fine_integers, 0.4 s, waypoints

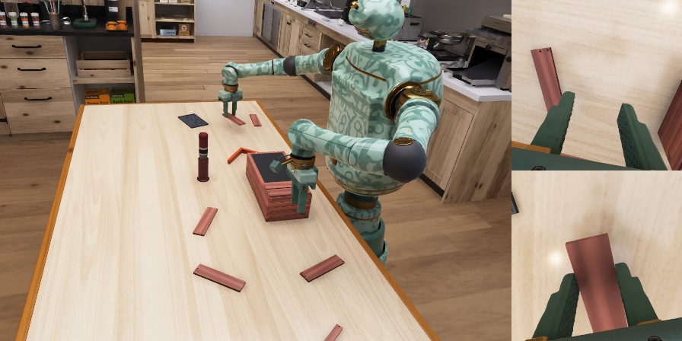R 385 -657 831, 0 0 -100, -92 -39 0, 37. L 379 247 929, 0 11 -99, -2 -99 -11, 43. Base. Camera 785 1091 1575, -26 -82 -51, -96 26 7
38498,-65670,83071,26190,-17311,20,3676,37935,24661,92939,-30310,270,68,4278,0,0,0

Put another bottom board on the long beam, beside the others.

38509,-65689,83096,26190,-17312,31,3406,36967,29044,89358,-30669,-1890,-11,5443,0,8,0
